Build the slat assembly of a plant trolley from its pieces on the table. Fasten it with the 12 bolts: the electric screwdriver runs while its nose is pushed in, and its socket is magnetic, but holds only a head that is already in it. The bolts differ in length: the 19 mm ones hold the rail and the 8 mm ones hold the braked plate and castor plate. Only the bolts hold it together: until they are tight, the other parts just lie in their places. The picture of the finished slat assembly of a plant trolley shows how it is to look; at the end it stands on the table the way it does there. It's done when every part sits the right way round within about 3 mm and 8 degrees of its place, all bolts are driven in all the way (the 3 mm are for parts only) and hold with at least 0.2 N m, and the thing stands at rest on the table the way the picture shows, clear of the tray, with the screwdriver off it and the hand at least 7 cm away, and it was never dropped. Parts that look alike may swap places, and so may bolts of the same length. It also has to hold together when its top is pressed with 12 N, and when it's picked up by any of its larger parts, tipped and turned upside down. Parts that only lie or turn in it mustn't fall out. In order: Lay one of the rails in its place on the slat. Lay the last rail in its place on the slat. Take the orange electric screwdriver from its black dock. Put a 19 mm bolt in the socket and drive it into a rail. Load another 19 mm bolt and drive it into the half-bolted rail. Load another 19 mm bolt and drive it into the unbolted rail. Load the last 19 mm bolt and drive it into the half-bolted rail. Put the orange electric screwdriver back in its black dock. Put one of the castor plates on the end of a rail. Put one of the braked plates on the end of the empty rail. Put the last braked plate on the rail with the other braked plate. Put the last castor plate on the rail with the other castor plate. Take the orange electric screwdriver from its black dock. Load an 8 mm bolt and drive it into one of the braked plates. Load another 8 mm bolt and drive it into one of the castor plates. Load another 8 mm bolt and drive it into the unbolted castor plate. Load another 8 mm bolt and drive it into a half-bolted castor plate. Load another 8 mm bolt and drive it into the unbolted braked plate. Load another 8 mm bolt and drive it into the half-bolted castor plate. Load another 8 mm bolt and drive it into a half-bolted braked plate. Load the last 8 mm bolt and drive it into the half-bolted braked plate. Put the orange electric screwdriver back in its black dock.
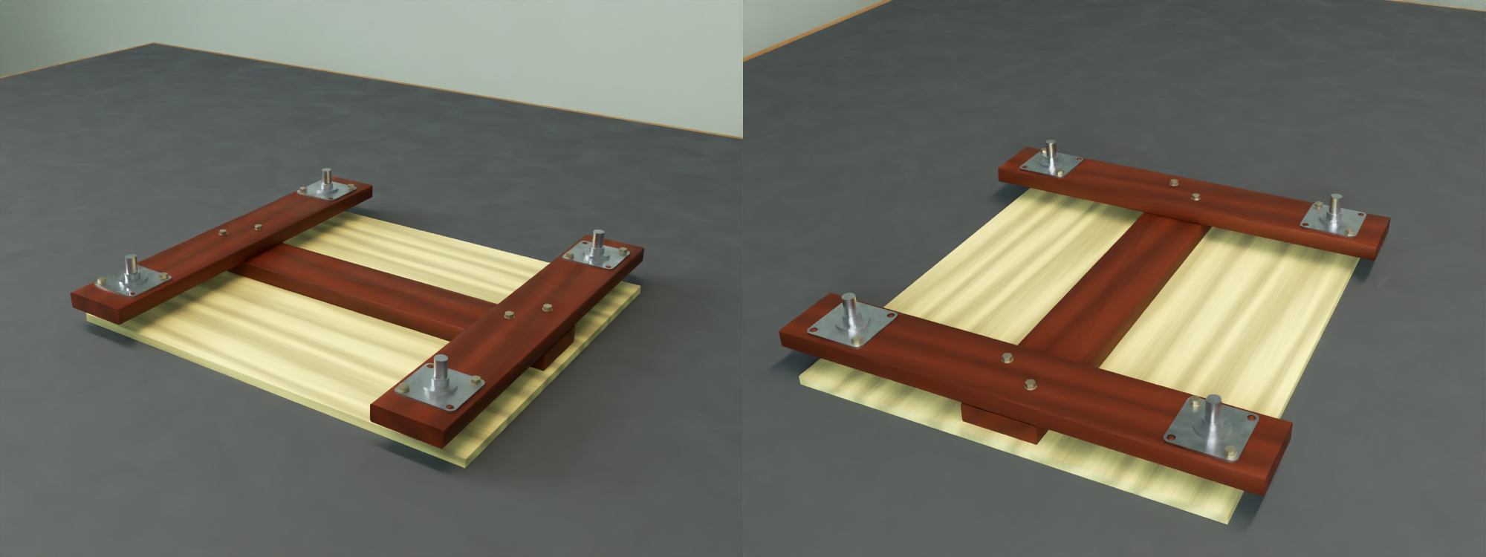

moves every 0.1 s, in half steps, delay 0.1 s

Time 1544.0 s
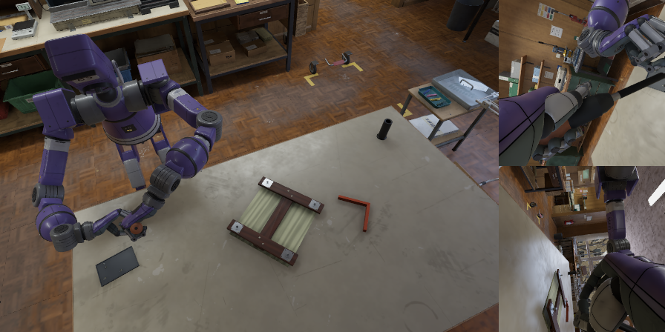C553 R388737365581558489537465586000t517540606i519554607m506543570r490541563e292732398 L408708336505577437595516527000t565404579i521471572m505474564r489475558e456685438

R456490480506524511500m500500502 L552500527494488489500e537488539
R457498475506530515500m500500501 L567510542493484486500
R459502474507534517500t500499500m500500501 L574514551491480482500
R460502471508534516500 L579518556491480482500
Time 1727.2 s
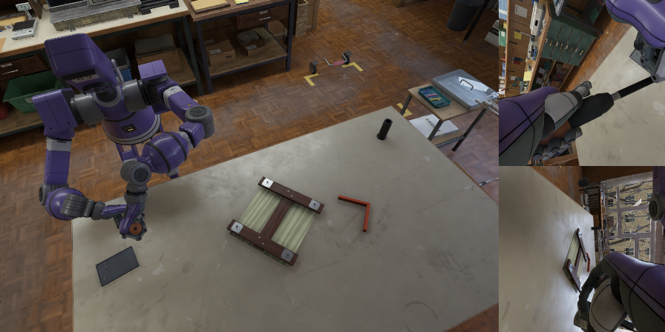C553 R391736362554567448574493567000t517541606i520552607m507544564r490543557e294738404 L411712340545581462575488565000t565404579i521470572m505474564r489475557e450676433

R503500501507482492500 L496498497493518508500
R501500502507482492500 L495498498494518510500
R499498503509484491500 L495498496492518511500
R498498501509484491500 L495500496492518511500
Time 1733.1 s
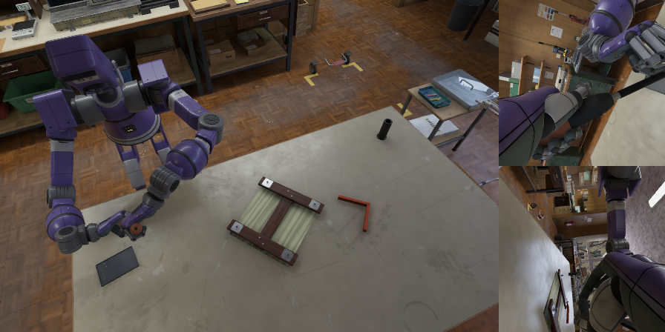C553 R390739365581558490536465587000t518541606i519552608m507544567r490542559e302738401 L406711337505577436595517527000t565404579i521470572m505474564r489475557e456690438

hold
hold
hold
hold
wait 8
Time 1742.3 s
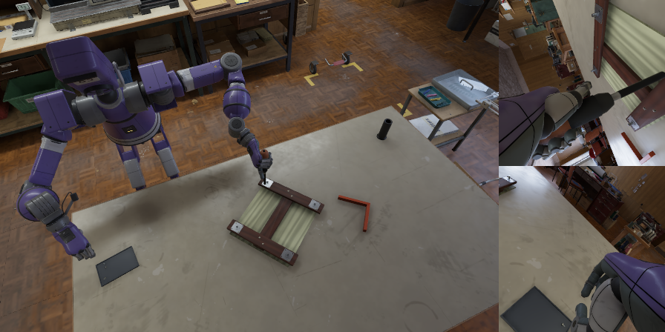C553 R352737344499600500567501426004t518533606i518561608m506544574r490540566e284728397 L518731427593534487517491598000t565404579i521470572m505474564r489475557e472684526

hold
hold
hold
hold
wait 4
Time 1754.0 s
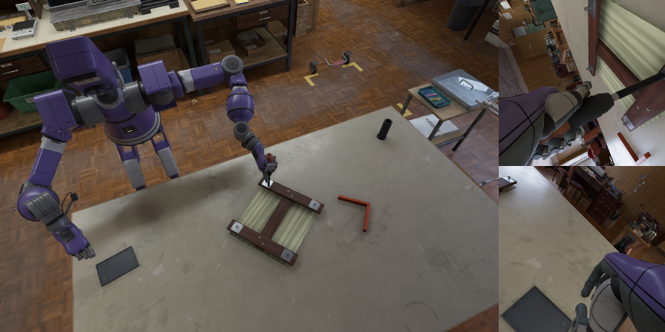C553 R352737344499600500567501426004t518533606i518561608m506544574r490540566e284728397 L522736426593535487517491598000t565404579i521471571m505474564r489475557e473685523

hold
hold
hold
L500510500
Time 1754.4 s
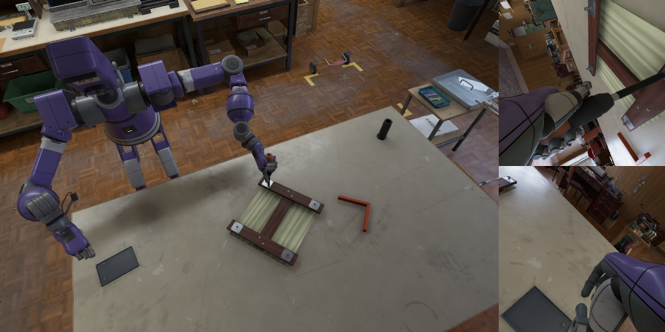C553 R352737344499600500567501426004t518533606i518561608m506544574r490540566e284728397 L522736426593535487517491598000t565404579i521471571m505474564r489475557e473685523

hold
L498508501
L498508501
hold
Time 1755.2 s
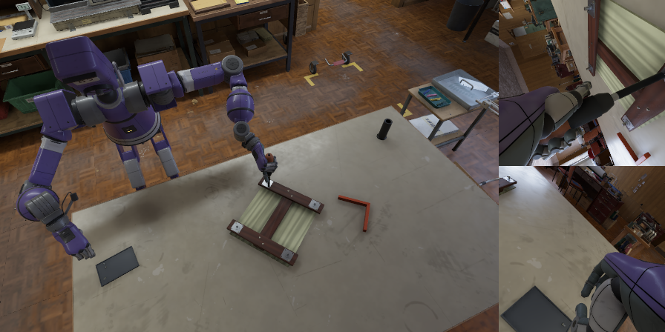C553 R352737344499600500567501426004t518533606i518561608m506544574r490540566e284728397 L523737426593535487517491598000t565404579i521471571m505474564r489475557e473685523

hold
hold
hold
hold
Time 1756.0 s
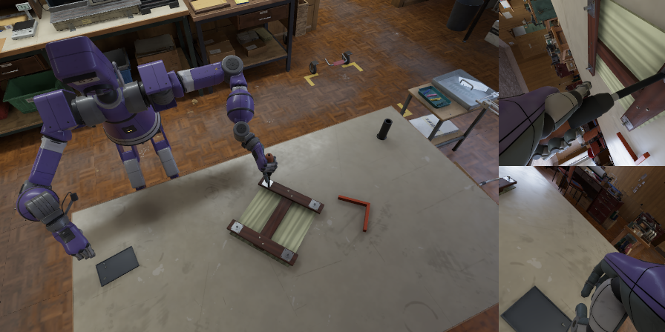C553 R352737344499600500567501426004t518533606i518561608m506544574r490540566e284728397 L523737426593535488516491598000t565404579i521471571m505475564r489475557e473686523

hold
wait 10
L500506500
L500504500
L500502500
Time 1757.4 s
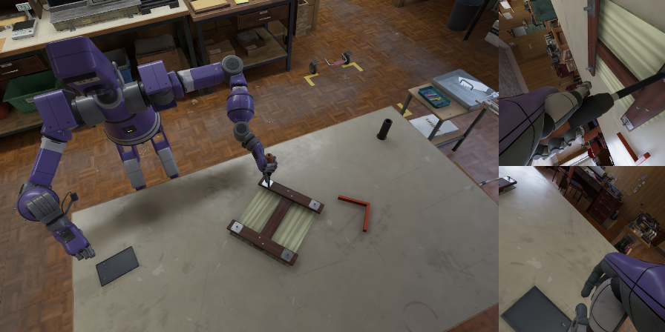C553 R352737344499600500567501426004t518533606i518561608m506544574r490540566e284728397 L522737426593535487517491598000t565404579i521471571m505475564r489475557e473686523

L500502500
L500502500
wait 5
L500504500500500500500
hold
hold
hold
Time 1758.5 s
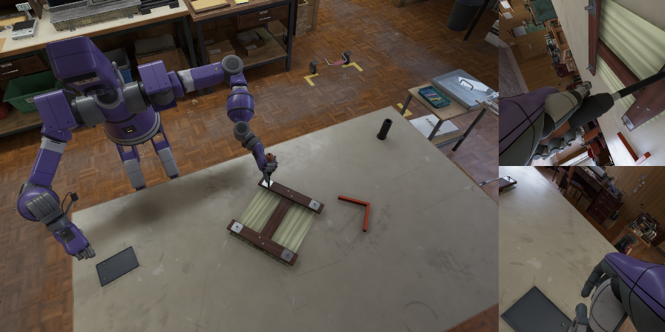C553 R352737344499600500567501426004t518533606i518561608m506544574r490540566e284728397 L523736426593535487517491598000t565404579i521471571m505475564r489475557e473685523

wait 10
L498502501
L497500499
hold
L499498498
L500498500
hold
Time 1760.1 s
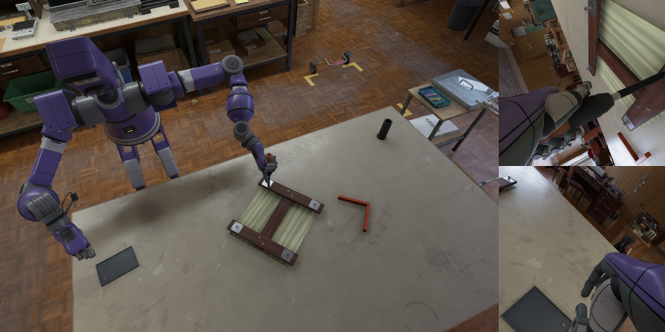C553 R352737344499600500567501426004t518533606i518561608m506544574r490540566e284728397 L522736426593534487517491598000t565404579i521471571m505475564r489475557e473685523

hold
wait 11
L499498503
hold
hold
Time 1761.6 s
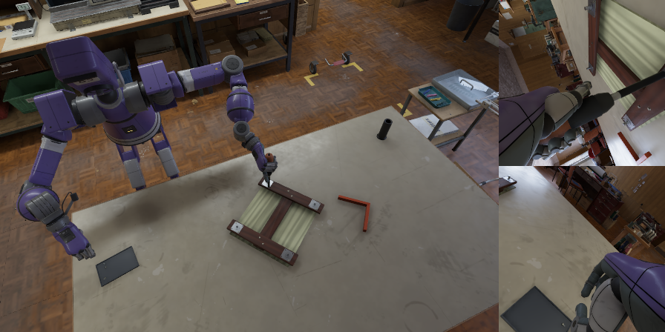C553 R352737344499600500567501426004t518533606i518561608m506544574r490540566e284728397 L523736426593534487517491598000t565404579i521471571m505474564r489475557e473685524

L500498500
hold
L500496500
hold
L498496501
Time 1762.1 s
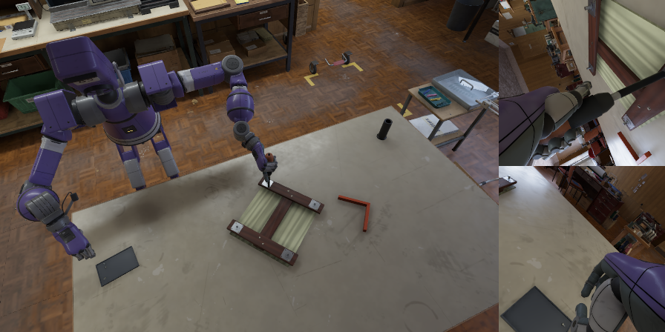C553 R352737344499600500567501426004t518533606i518561608m506544574r490540566e284728397 L523736426593534487517491598000t565404579i521470571m505474564r489475557e473685524

hold
hold
hold
L500498500
hold
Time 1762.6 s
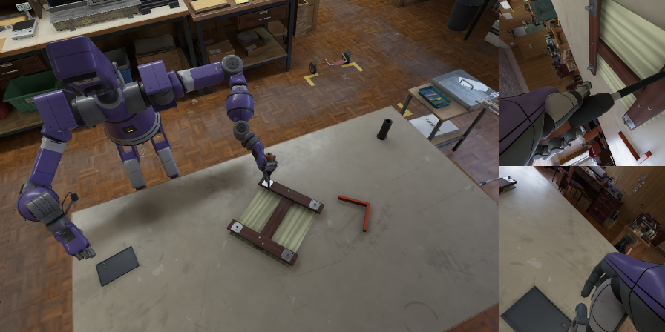C553 R352737344499600500567501426004t518533606i518561608m506544574r490540566e284728397 L522736426593534487517491598000t565404579i521470571m505474564r489475557e473685524

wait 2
L500498500
hold
L498498501
L498498501
hold
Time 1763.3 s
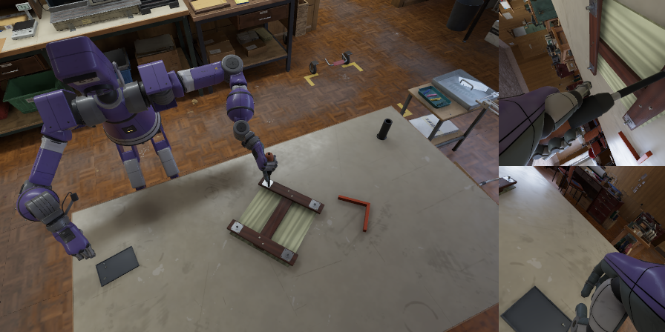C553 R352737344499600500567501426004t518533606i518561608m506544574r490540566e284728397 L522735426593534487517491598000t565404579i521470571m505474564r489475557e473685524

L500498500
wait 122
R497504499500498500500 L498494501
R495514498502496499500 L498484501
R492526497503490496500 L498466501
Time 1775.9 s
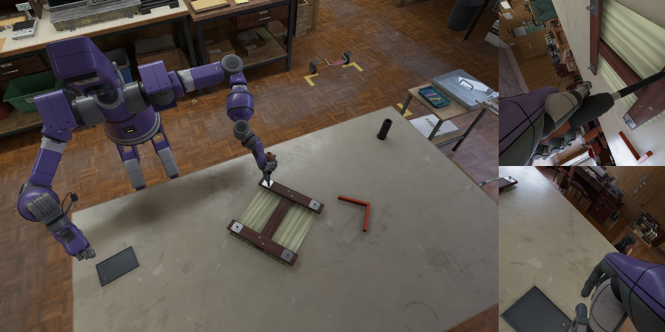C553 R352738344499600500567501426004t518533606i518561608m506544574r490540566e284728397 L522735426593534487517491598000t565404579i521470571m505474564r489475557e473685524

R491540496504482495500 L499448498
R488552490506474495500 L492434493500502500500
R486564487508468494500 L477422483500506500500
R484572486510464493500 L455428467501510502500
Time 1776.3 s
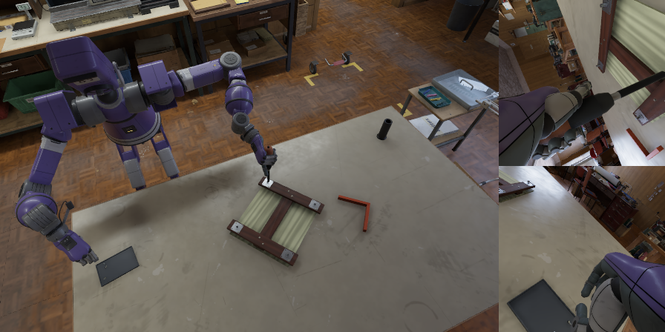C553 R350746343501600504576501435004t518533606i518561608m506544574r490540566e281730400 L522725426593534487517491598000t565404579i521470571m505474564r489475557e472683526

R483574489511464492500 L435450450499514503500
R485568490510466493500 L423472439498516501500
R487560489509470495500 L418482435500518500500
R488552490507476496500 L418488435500518500500
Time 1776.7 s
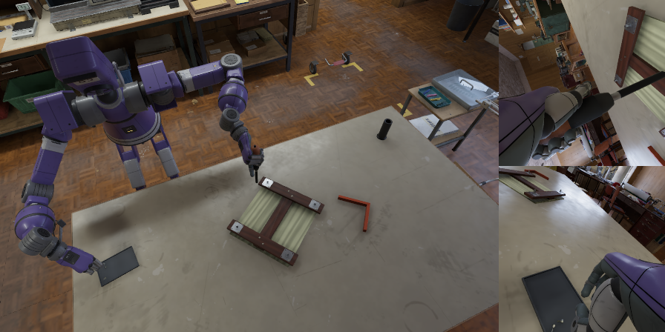C553 R347763340505599513592501460004t518533606i518561608m506544574r490540566e282732401 L507713414591534476528491596000t565404579i521470571m505474564r489475557e473683523

R490542494505480497500 L419488436500518500500
R491532496504486500500 L417486437500518500500
R495522494503492501500 L417484437499518503500
R498514496 L418488435499518503500e512514433
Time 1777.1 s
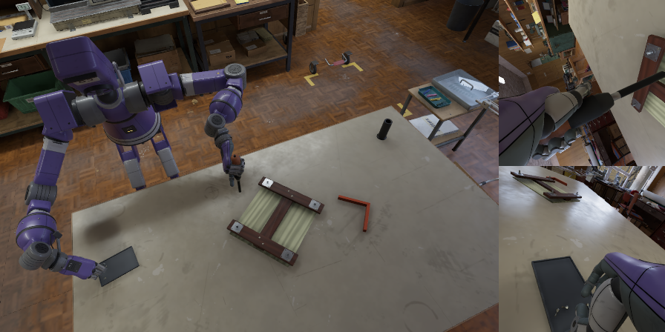C553 R345771339504598518596501472004t518533606i518561608m506544574r490540566e286732399 L489710400587534465541491591000t565404579i521470571m505474564r489475557e477688512

R497506499 L420488434500518500500
L420486434500520500500
L419488436501520502500e503512424
L420484438498518501500
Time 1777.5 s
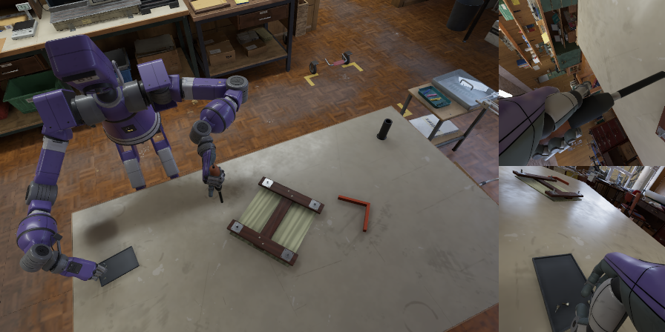C553 R344772339504598519596501473004t518533606i518561608m506544574r490540566e287731399 L472708385581534453553491584000t565404579i521470571m505474564r489475557e479692496

L420482438500518500500
L421482440500518500500
L422486442501518502500e486500426
L429488447499518503500
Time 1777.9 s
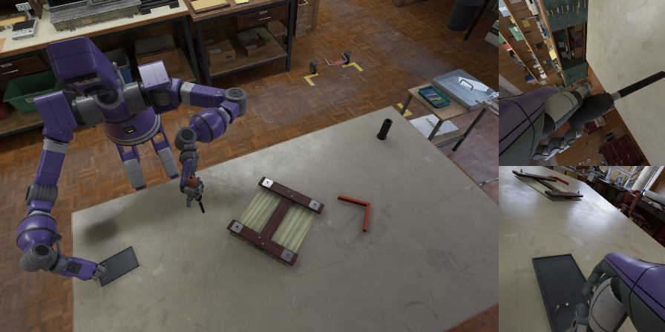C553 R344772339504598518596501473004t518533606i518561608m506544574r490540566e287732399 L454705372575533442563491577000t565404579i521470571m505474564r489475557e478694479

L436488452498516501500
L448492462500512500500
L461494469501510502500
L470496477501508502500
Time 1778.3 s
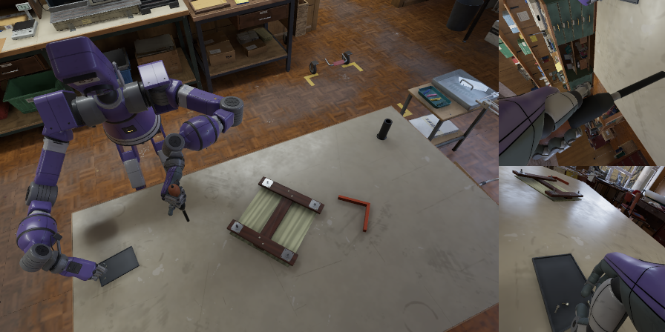C553 R344772339504598519596502473004t518533606i518561608m506544574r490540566e287732399 L443703363569533436570491571000t565404579i521470571m505474564r489475557e474694466

L483498484
L491498491500502500500
hold
L498500501
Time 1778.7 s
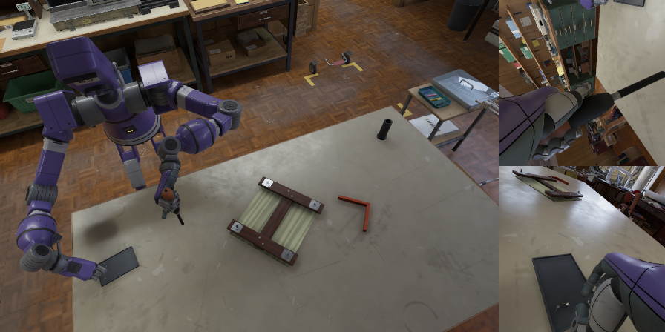C553 R344772339504598519596501473004t518533606i518561608m506544574r490540566e287732399 L438703359567533433573491568000t565404579i521470571m505474564r489475557e472694461

hold
hold
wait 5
Re486482494
Re474468489
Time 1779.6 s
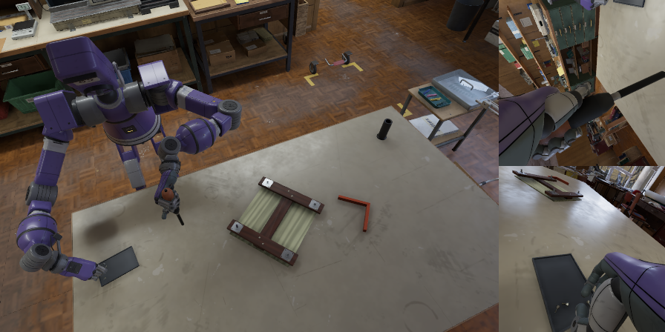C553 R344772339504598519596501473004t518533606i518561608m506544574r490540566e287732399 L438703359566533433573492568000t565404579i521470571m505474564r489475557e472694461

Re471464488
R500500500e476466488
Re478466489
Re481466490
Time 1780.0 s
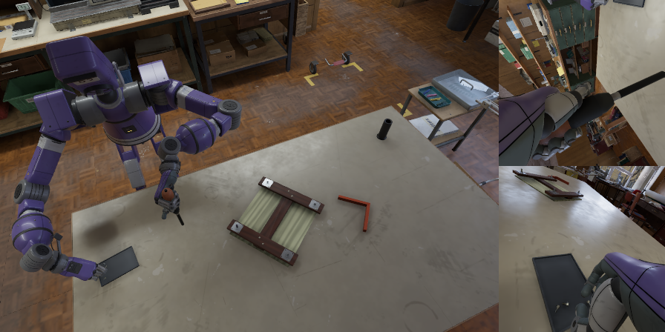C553 R344772339503598519596502473004t518533606i518561608m506544574r490540566e281725397 L438703359566533433573491568000t565404579i521470571m505474564r489475557e472694462

Re484468490
hold
hold
hold
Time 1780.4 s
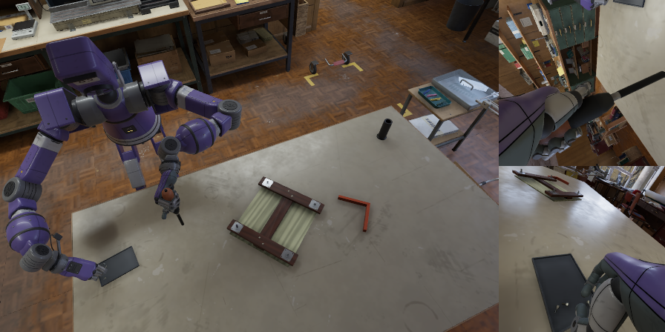C553 R344772339504598519596502473004t518533606i518561608m506544574r490540566e278719395 L438703359566533433573492568000t565404579i521470571m505474564r489475557e472694462

hold
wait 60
R502502504i500499500
R503508510500498500500t500503499i500497499m500500499r500500499
R505516518499496498500t501506498i501495498m500500497r500500497
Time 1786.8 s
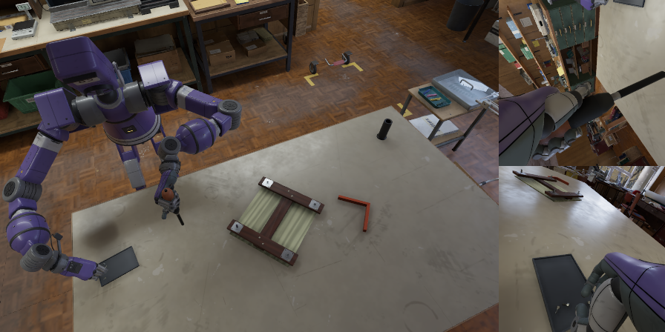C553 R345772339504598519596501473004t518533606i518561608m506544574r490540566e278719395 L438703359566533433573492568000t565404579i521470571m505474564r489475557e472694462

R508522523499494498500t500507497i501494497
R508522523499494498500t500504498i500497498m500500497r500500497
R506520520t500503499i500497499m500500497r500500497
R503516510t500502500i500497500m500500497
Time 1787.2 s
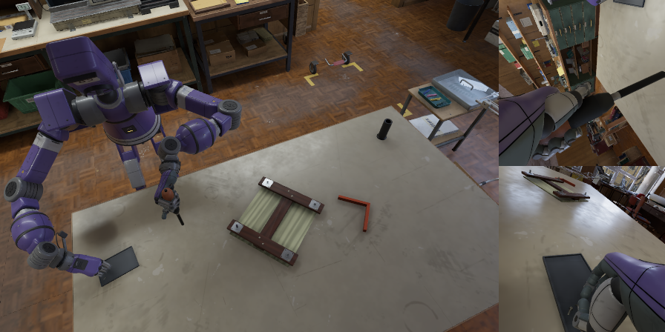C553 R346777344504598518597500477000t518540604i519556605m507544570r490540562e277721397 L438703359566533433573492568000t565404579i521470571m505474564r489475557e472694462

R502516504t500502500m500500497r500500497
R500514500t500503499i500497499m500500497r500501497
R500510496t501504499i501496499m500500497
R501506493m500500497r500501498
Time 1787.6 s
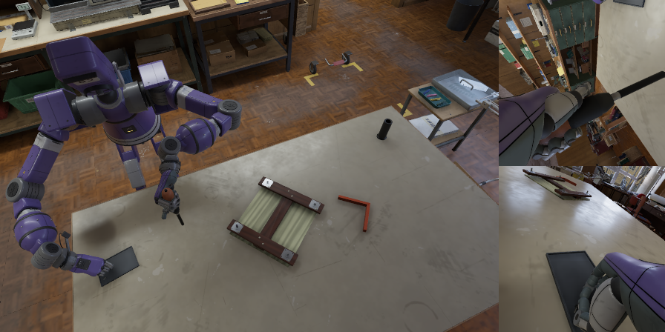C553 R346780344504598518597500477000t518541604i519553606m507544566r490541559e277723397 L438703359566533433573492568000t565404579i521470571m505474564r489475557e472694462

R500502491m500500497r500501498
R499502489t500505498i500496498m500501498
R499500489r500501499
R501500488r500501499
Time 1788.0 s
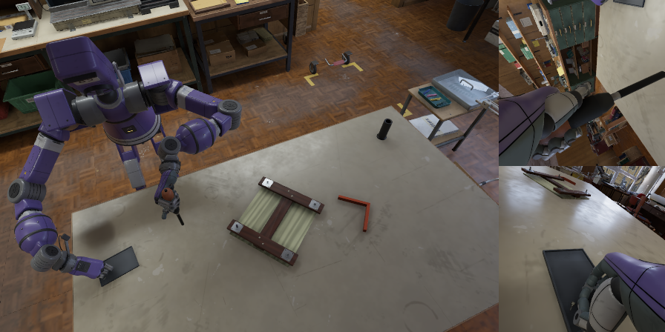C553 R346781342504598518597500477000t518542605i519553606m507544563r490542556e279723397 L438703359566533433573492568000t565404579i521470571m505474564r489475557e472694462

R501500488i501495498
R500498491t501505498
R500492496
R500486500
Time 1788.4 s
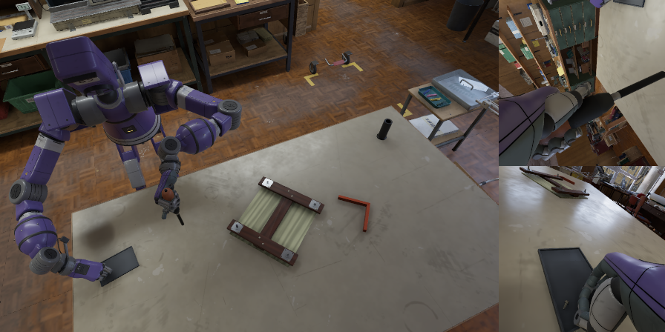C553 R346780340504598518597500477000t518542605i519552606m507545563r490543556e281723396 L438703359566533433573492568000t565404579i521470571m505474564r489475557e472694461

R498484501
R497484499500498500500
R497486495496498502500t500500499i500500499m500499504r500499504
R497486490494496501500t500494501i499506501m500500507r500499505
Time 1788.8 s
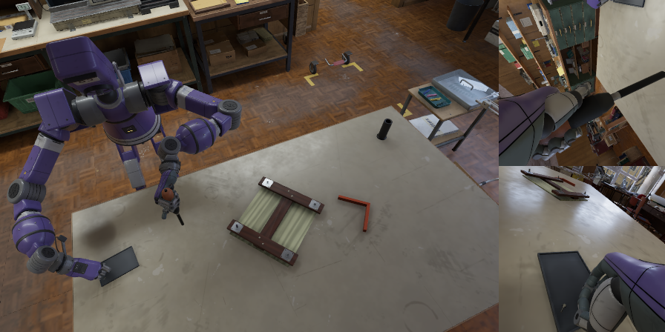C553 R346777340504598518597500478000t518542605i519552607m507545563r490543556e281722395 L438703359566533433573492568000t565404579i521470571m505474564r489475557e472694461

R496482484490494503500t500491502i499508501m500499510r500496507
R496480480490494503500i499507501r500498507
R496482484492494502500t500496500e500484491
R498490492496496500500m500500502r500501503
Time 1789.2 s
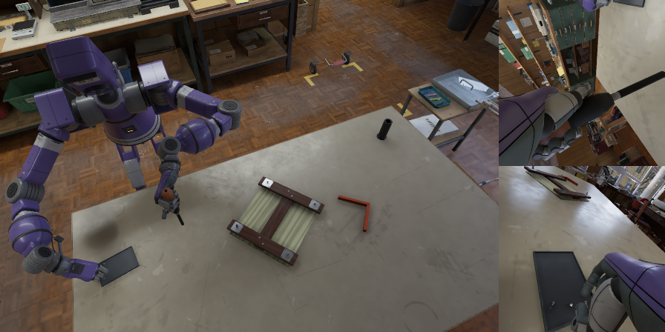C553 R345774337502599512598501481002t518534607i518560608m507543573r490539563e281720394 L438703359566533433573492568000t565404579i521470571m505474564r489475557e472694461

R498496496
hold
hold
hold
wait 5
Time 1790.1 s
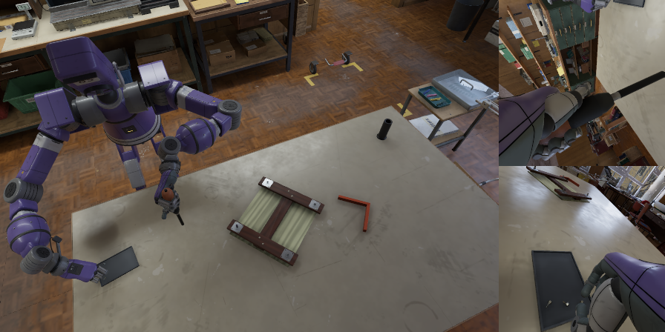C553 R345773336502599510598500482004t518533606i518561608m507543574r490540566e281719393 L438703359566533433573492568000t565404579i521470571m505474564r489475557e472694461

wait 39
R501502502500504500500
R503506505500508500500t500501500i500499500
R505512509500512500500t500502499i500498499m500500499r500500499
R507516512500516500500t500505498i500496498m500500497r500500497
R505516513500520500500t500506497i501494497
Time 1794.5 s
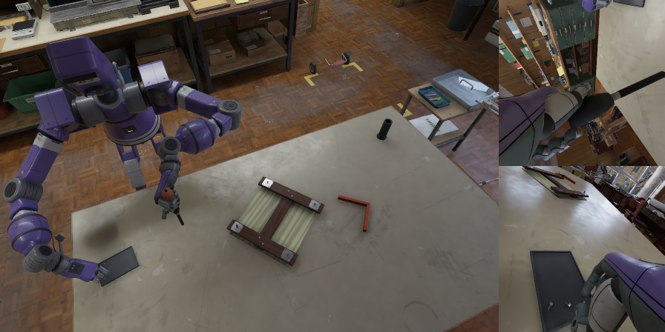C553 R346774337502599510597500477003t518534606i518560608m507543574r490540566e279719394 L438703359566533433573492568000t565404579i521470571m505474564r489475557e472694461

R503516514500520500500t500504499i500496499m500500497r500500497
R505514513498516501500t500503499i500497499m500500497r500500497
R504516512500512500500t500503500i500497500m500500497r500500497
R503516505t500496502i500503502m499500502r500500504
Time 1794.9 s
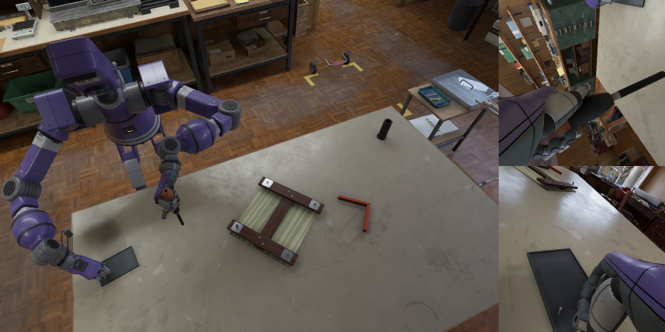C553 R347777339503600510593501464000t518539604i519555606m507543570r490540562e275721397 L438703359566533433573492568000t565404579i521470571m505474564r489475557e472694461

R501516502500502500500m499500505
R500512500t500496502i499504502
hold
R499502498
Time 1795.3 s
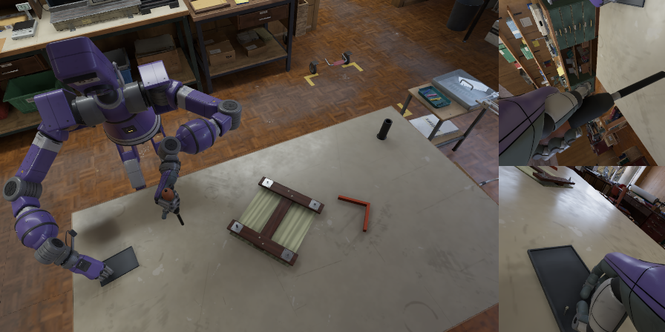C553 R347781340503599510592501461000t518536606i519558608m506543573r490540566e275722398 L438703359566533433573492568000t565404579i521470571m505474564r489475557e472694461

hold
R500500500
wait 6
R500502500
hold
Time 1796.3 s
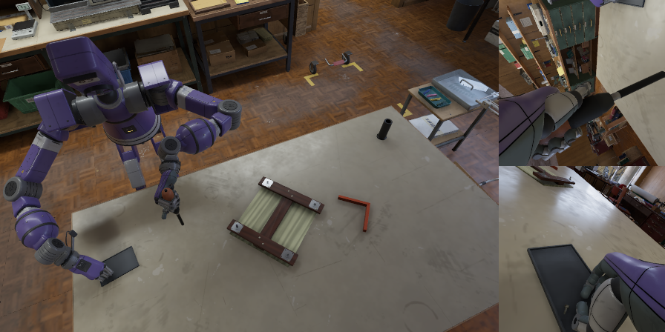C553 R347781340503599510592501462000t518536606i518559608m506543574r490540566e275722398 L438703359566533433573492568000t565404579i521470571m505474564r489475557e472694461

hold
R498502501
hold
Ri500499500
R499502498
R498502496
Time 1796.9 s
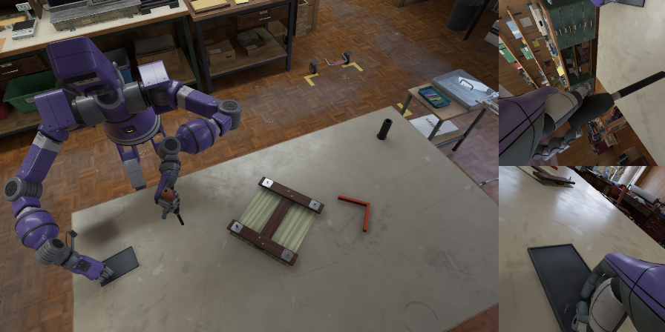C553 R347781340503599509592501462000t518536606i518558608m506543574r490540566e275722398 L438703359566533433573492568000t565404579i521470571m505474564r489475557e472694461

R498502496
hold
Ri500499500
Rt500504500i501496500
hold
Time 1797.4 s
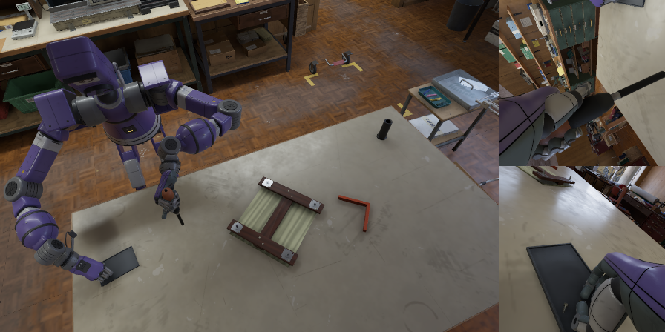C553 R347781339503599510592501462000t518536606i518558607m506543574r490540566e276722398 L438703359566533433573492568000t565404579i521470571m505474564r489475557e472694461

R500502500i500496500
Rt500503500i500496500
R500502500t500503500
Rt500499500i500499500
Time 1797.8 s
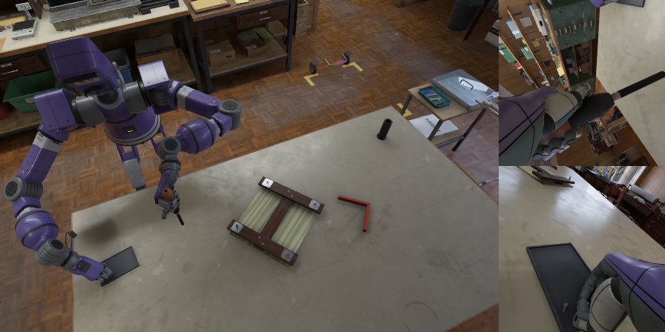C553 R347781339503599510592501462000t518540606i519553607m506543574r490540566e276722398 L438703359566533433573492568000t565404579i521470571m505474564r489475557e472694461

Rt500501498i500498498m500500499r500500498
Rt500502498m500500497r500500497
Rt500503498i500497498e517542520
Rt500503499m500500497r500500497
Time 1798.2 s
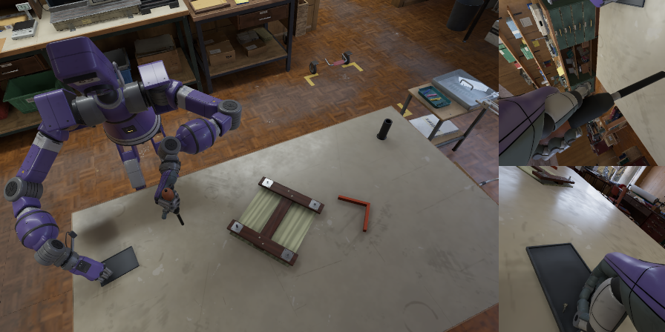C553 R347781339503599510592501462000t518540605i519553607m506543573r490540564e276722398 L438703359566533433573492568000t565404579i521470571m505474564r489475557e472694461

Rm500500497r500500497
Rm500500497
R500498500m500500497r500501497
R500494500m500500497
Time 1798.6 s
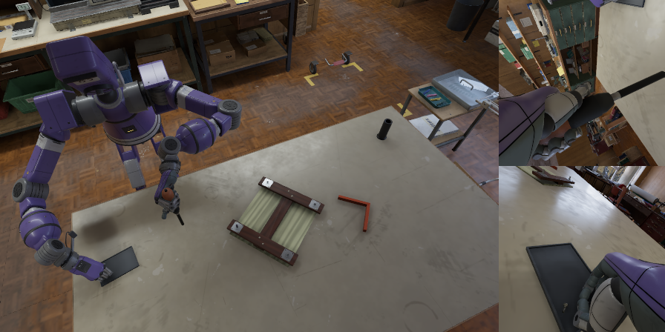C553 R347781339503599510592501461000t518540605i519553607m506543569r490540561e278728400 L438703359566533433573492568000t565404579i521470571m505474564r489475557e472694462

R500488500
R500482500i501497499m500501498r500501498
R498478501m500501498
R498472501
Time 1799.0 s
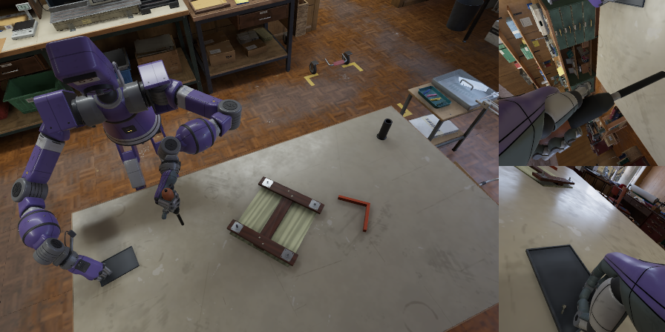C553 R347779339503599510592501462000t518540606i519553607m506544566r490541558e277727400 L438703359566533433573492568000t565404579i521470571m505474564r489475557e472694462

R500476500
R501482497
hold
R500496500
